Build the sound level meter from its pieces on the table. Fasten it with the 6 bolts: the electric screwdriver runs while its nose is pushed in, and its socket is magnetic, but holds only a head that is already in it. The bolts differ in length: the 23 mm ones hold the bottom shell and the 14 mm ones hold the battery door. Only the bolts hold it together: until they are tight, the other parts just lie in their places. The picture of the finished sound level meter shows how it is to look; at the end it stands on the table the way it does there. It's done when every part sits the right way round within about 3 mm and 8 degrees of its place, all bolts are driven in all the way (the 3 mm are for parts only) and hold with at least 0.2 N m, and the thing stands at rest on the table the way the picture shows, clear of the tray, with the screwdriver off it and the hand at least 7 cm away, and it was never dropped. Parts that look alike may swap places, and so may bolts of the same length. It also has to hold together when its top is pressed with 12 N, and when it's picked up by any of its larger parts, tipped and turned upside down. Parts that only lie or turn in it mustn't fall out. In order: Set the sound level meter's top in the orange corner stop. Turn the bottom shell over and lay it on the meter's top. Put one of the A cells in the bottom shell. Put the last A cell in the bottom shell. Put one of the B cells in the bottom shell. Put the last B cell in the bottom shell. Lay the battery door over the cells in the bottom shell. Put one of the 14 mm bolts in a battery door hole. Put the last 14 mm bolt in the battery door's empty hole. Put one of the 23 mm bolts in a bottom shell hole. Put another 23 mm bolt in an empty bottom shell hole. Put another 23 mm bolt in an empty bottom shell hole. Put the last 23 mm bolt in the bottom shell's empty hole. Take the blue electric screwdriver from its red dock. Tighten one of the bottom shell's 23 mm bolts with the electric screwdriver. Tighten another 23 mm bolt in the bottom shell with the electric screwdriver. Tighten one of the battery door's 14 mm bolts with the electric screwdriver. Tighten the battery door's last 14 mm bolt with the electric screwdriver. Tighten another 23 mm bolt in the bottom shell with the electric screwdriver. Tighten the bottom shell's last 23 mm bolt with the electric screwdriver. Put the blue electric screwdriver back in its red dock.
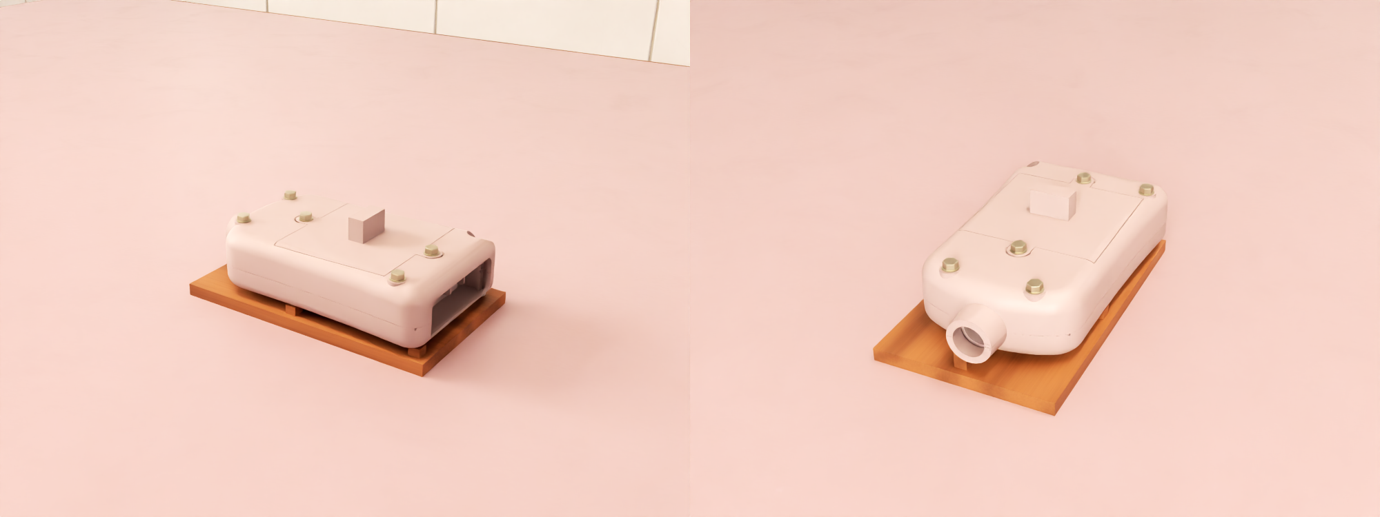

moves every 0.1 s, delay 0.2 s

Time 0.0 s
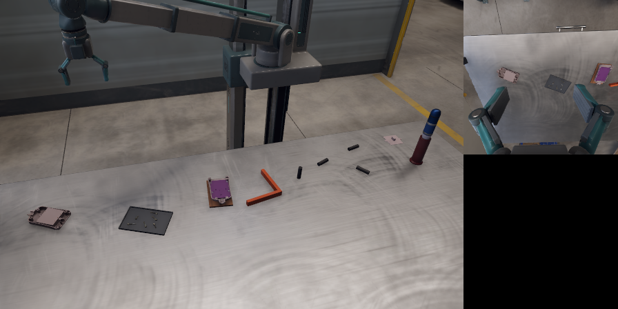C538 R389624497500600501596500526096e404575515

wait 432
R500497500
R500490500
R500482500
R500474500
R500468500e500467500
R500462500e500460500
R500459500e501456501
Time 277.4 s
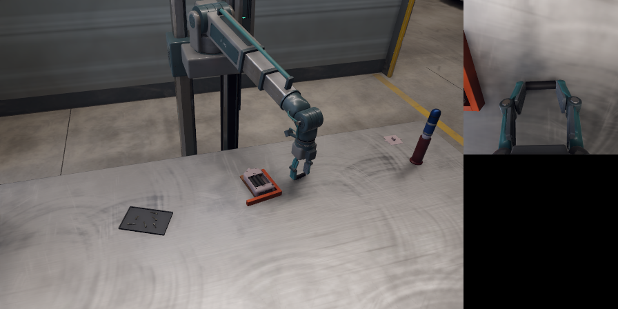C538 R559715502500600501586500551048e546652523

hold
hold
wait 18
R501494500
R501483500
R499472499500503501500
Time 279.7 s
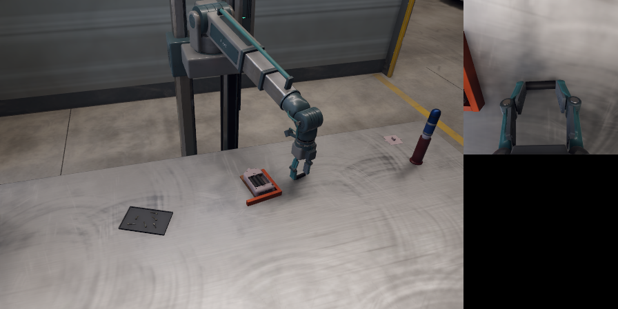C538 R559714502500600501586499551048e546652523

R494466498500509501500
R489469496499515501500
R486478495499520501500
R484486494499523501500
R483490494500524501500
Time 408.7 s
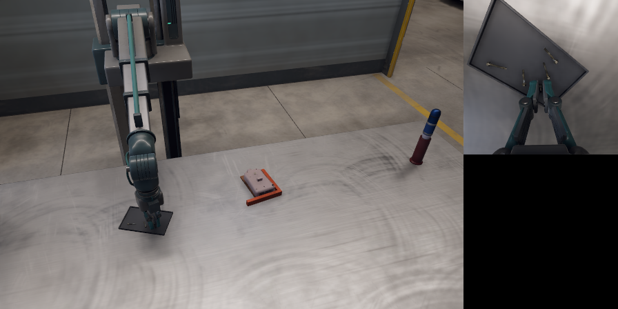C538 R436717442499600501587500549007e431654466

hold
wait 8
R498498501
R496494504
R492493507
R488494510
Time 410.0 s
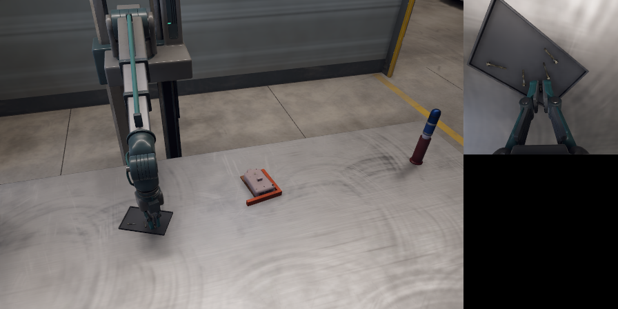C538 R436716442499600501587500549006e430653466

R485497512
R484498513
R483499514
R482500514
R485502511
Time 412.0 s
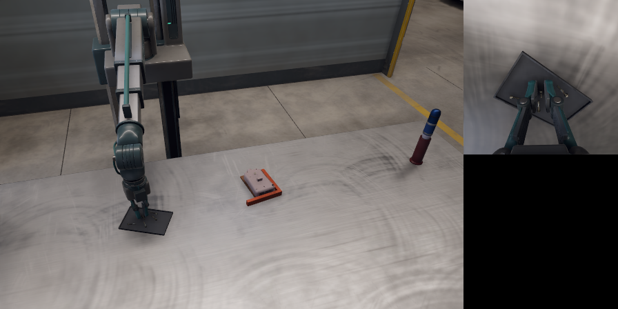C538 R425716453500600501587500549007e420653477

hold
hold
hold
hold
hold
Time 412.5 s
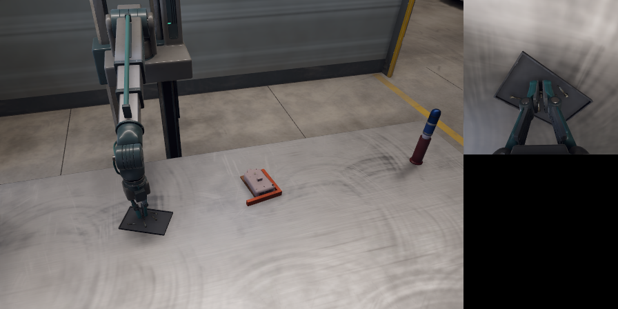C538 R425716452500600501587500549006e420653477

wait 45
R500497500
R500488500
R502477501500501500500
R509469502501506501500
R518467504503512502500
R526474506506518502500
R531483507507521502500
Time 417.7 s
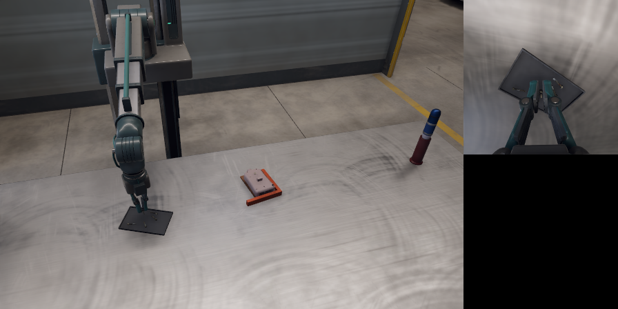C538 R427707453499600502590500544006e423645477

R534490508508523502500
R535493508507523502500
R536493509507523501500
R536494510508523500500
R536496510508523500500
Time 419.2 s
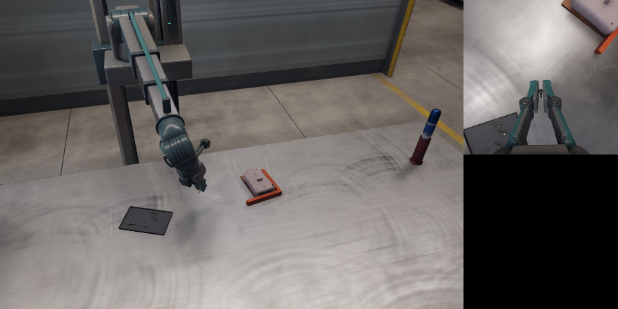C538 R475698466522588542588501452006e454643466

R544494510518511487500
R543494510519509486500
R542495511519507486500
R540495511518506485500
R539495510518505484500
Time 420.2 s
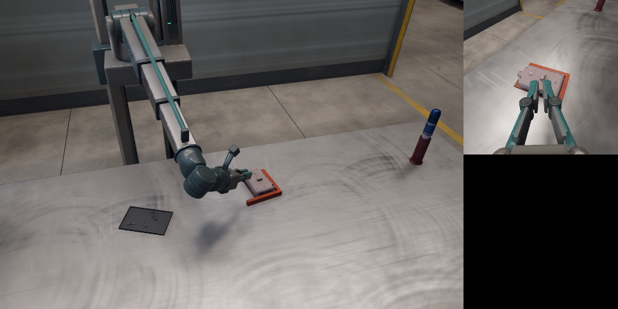C538 R511694475561539569575501434006e467665458

R530518506514504487500
R519526504509503491500
R509527502
R502520501
hold
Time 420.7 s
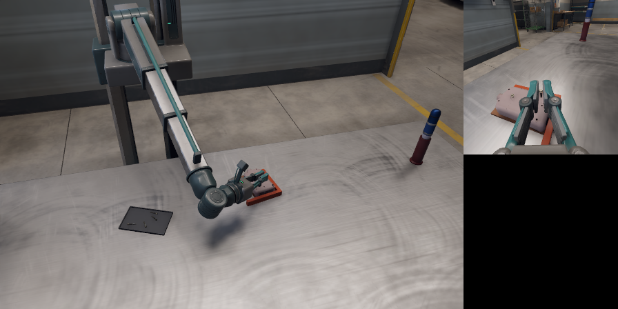C538 R522701478569514571572500430006e473684459

hold
hold
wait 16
R500501500
R500503500
R500505500
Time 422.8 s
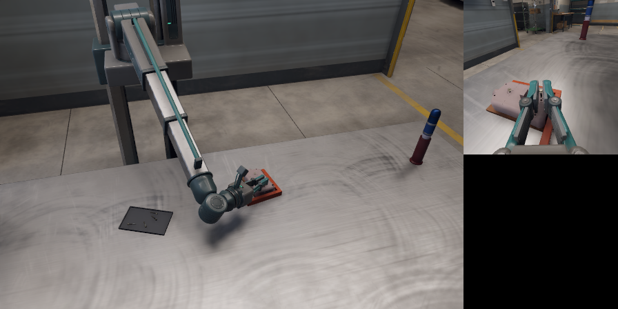C538 R522703478569514571572500430006e473686459

R500506501
R501507501
R501506501
hold
R500502500
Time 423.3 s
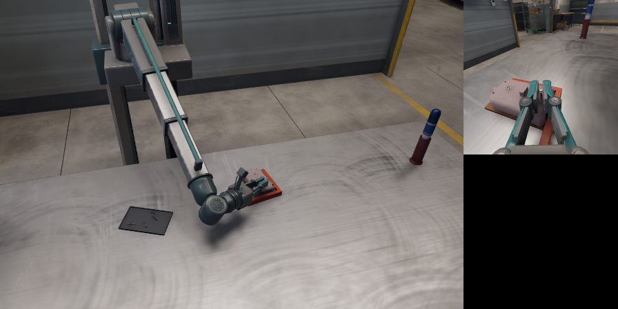C538 R523706478569514571572500430006e473688459

R500502500
hold
R500502500
hold
R499502500
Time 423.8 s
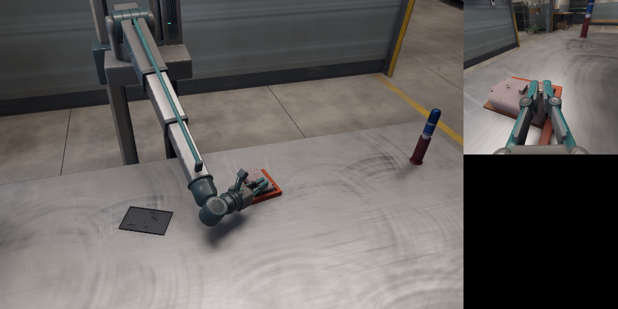C538 R523707478569514571572500430006e473689459

hold
R499502499
R500502499
hold
R501502500
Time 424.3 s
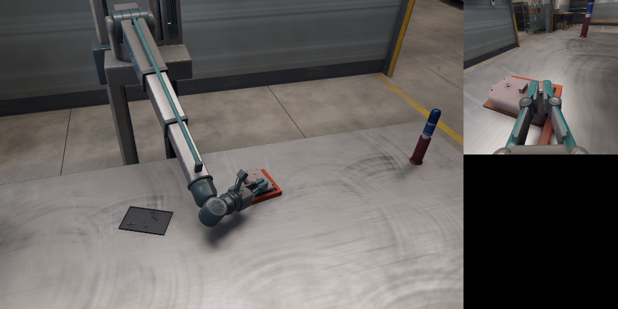C538 R522707478569514571572500430006e473689459

hold
R501502501
R500502501
hold
R499501501
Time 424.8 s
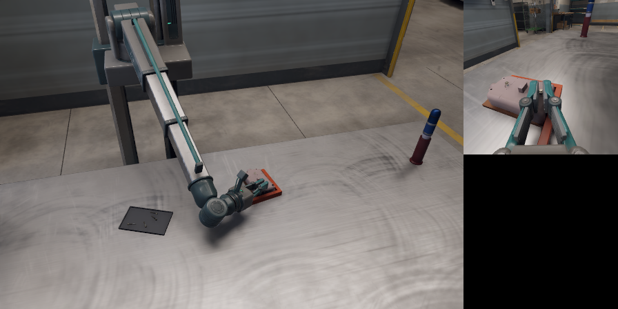C538 R522708478569514571572500430006e473690459

R499502500
R499502499
R500501499
hold
R500502500500500501500
hold
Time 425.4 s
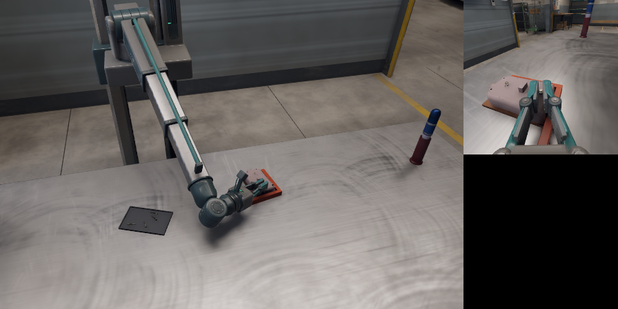C538 R522708478569514571572500430006e473690459

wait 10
R500502500
hold
hold
R499502501
hold
R499503500
hold
hold
hold
hold
hold
hold
hold
hold
R500503500500500501515
R500503500500500501510
hold
hold
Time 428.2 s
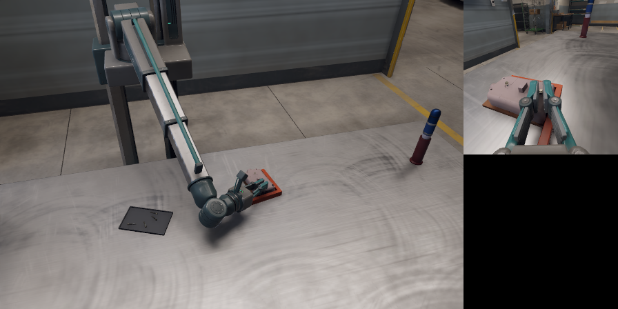C538 R522708478569513571571500430007e473690459

hold
R498496498
R497491496
R496490496
R498493498
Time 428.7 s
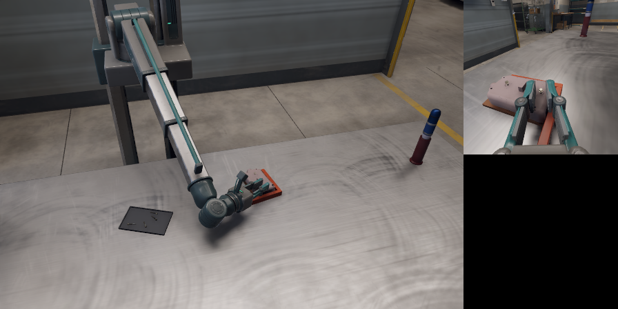C538 R522707477569514571571501430016e472689458

hold
hold
hold
hold
hold
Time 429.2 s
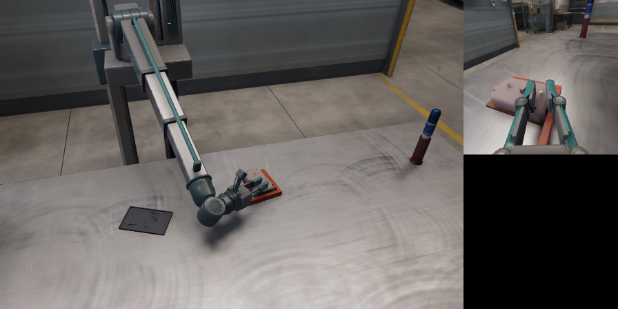C538 R521706477569514571571501430016e472688458

hold
hold
hold
hold
hold
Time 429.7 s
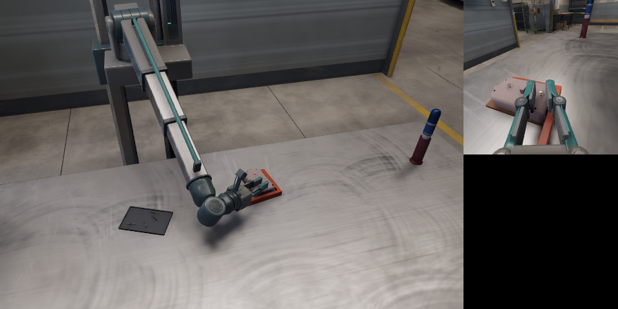C538 R521706477569514571571501430016e472688458

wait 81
R499498500
R497490499499501501500
R493481497497504503500
R485477494495508506500
R477480492492513509504
R471486489491516511500
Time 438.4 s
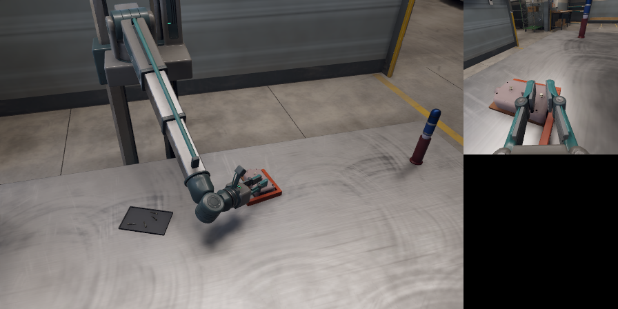C538 R519701476571518568569501427016e469681459

R468491488491518513500
R468495487492518513500
R467497487492518514500
R468499488493518514500
R467501489493518515500
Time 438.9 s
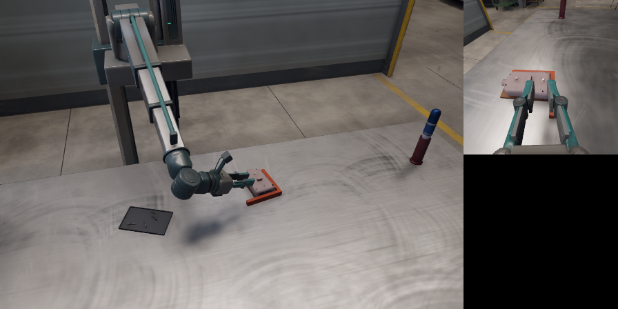C538 R506697471580539545548501412021e452666468

R468501489494518515500
R468501489495518516500
R469502488496518516500
R469502488497518516500
R468503487497518516500
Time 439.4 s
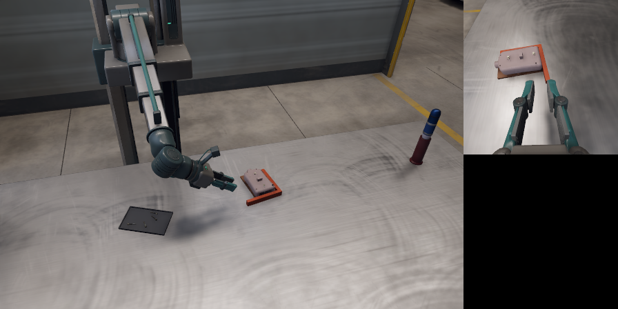C538 R492697465577560519523502403020e441656478

R466503487498518517504
R466504487499518517500
R467503487500518516500
R467503487501518516500
R467502488502518516500
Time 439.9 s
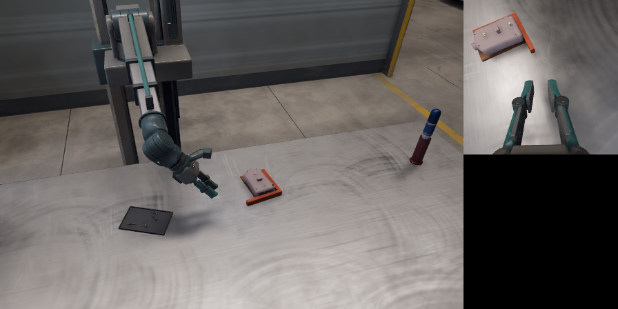C538 R478699460563578498496502400024e436648485

R466502489503518516500
R466502489504518516500
R466502490505518516500
R467503490505518516500
R468503490506517515500
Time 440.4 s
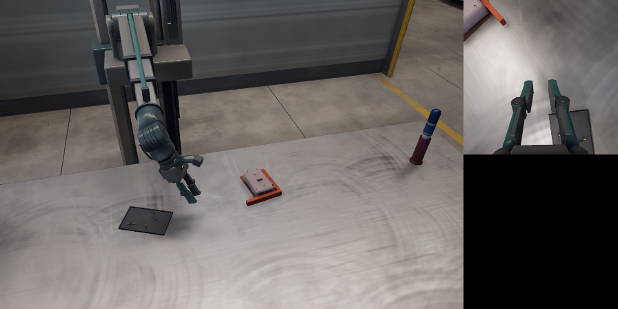C538 R463700455541591488469502405024e434643485

R469503490506517514500
R470504491507516513500
R471506491507516512504
R473507492508515512500
R474509492508515511500
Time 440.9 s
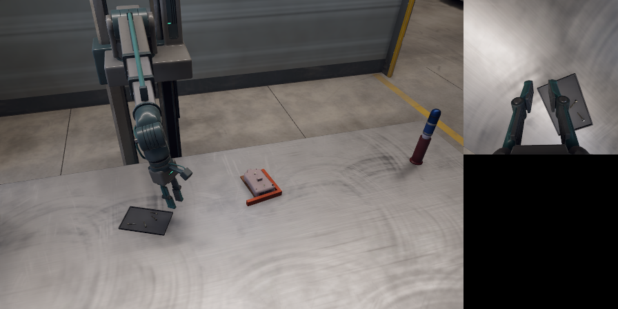C538 R449701451518598490446502416024e434641480

R475513492508514510500
R476518493507512509497
R482523495506509507500
R489524497504506504500
R495517498502503502500
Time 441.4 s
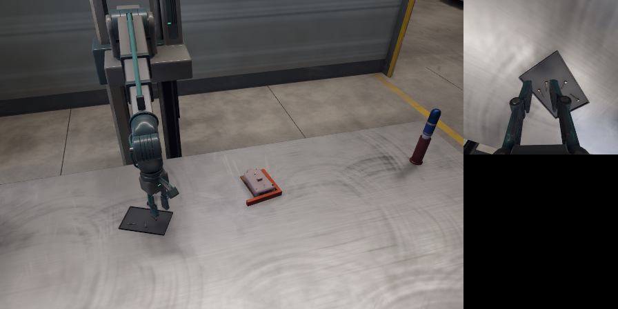C538 R439707448503600499430501428026e432646472

R498508499
hold
hold
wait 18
R500500500500500500486
R500502500
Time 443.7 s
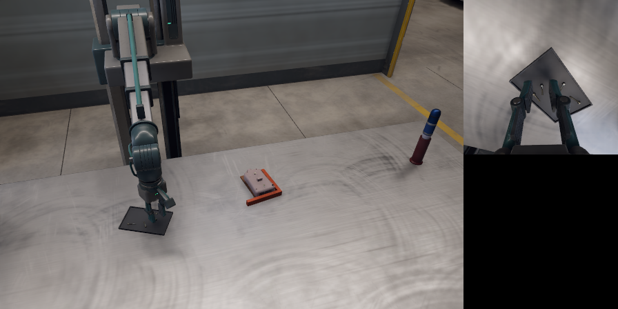C538 R438712447501600501428501430026e432649470

R500504500500499500500
R499505500
R499505500500498500500
R499505500
R499506500
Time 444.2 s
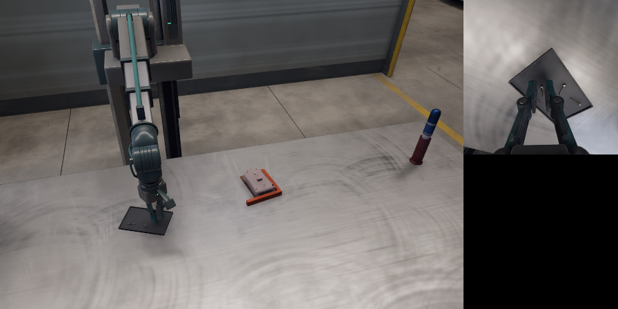C538 R437713447501600501429501430012e432651470

R499506500500499500500
R499506500
R500506500
R500506500
R500507500
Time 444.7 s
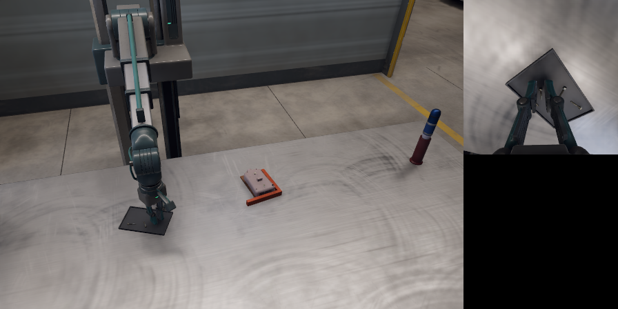C538 R437716447501600501430501428012e432653470

R500506500
R500500500
hold
hold
hold
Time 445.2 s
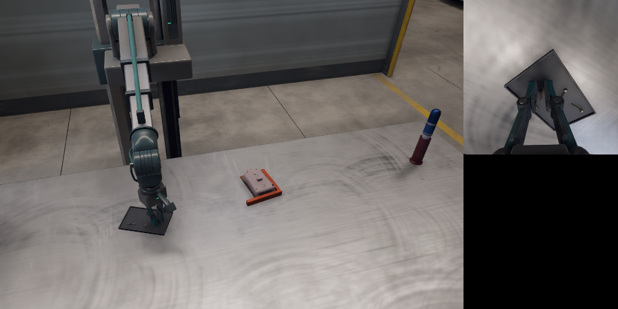C538 R437717447501600501430501428012e432654470

hold
hold
R500500500500500500488
hold
hold
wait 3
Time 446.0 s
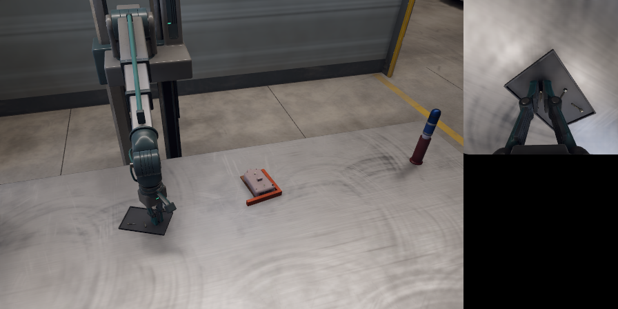C538 R437716447501600501430501428007e432654470

hold
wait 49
R500498500
R500488500
R501478501500499500500
R504472502499493500500
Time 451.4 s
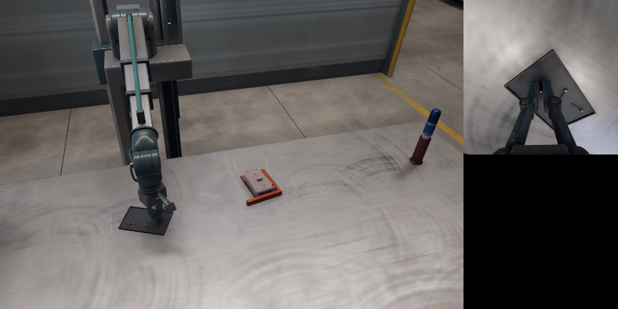C538 R437716447501600501430501428006e432653470

R507473502499487499500
R509480503499481499500
R510486503499478498500
R510492504499476498500
R511494504499476498500
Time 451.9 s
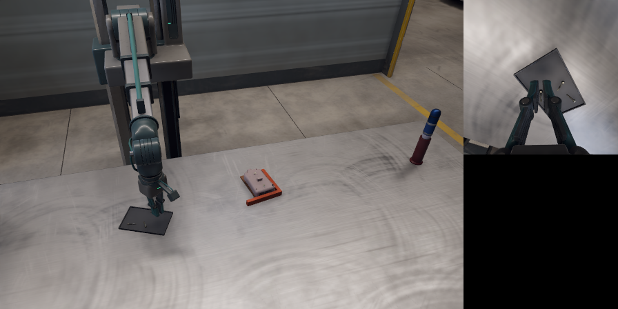C538 R439706448502600500442501418006e434644472

R511495504499476498500
R511496504499476498500
R510497504500476498500
R510497504500476498500
R510497504500476498500
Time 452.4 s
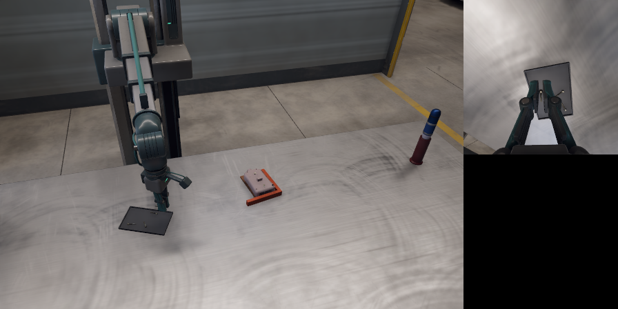C538 R444703450505600499475501403006e436642474

R510498504500476497500
R511498504500476497500
R511498504500476497500
R511497504500476498500
R511497504501476498500
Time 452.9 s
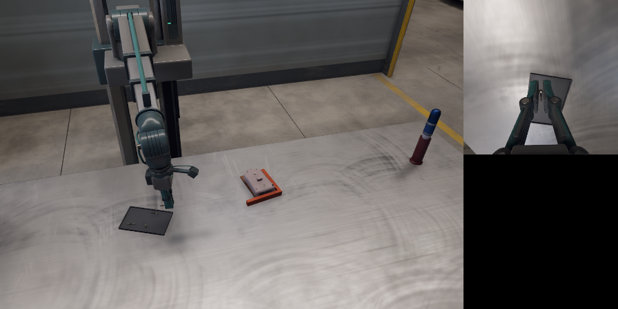C538 R448702451509600502511501401006e438642474

R510498504501476498500
R510498504501477498500
R510499503501477498500
R511499503501476498500
R511499504501476498500
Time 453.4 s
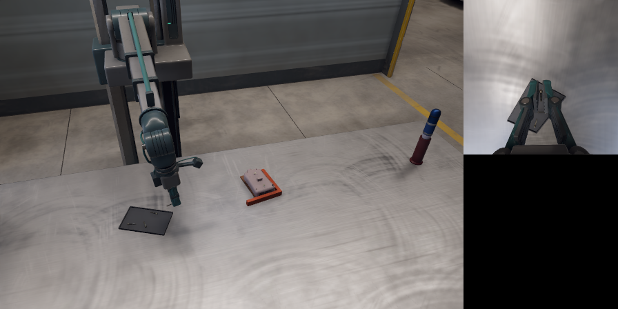C538 R453701453511599506545501411006e441641473

R511499505502476498500
R511499505502476499500
R510499504502476499500
R510499504502476499500
R510499504502476498500
